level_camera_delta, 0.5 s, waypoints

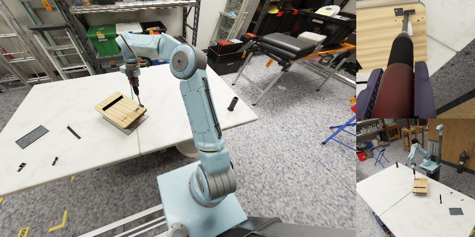R -231 399 561, -5 99 -11, 89 -1 -45, 34. Base. Camera 673, 0 78 62, 100 0 0

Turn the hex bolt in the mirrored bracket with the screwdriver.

R502501503499500500489 B500500500
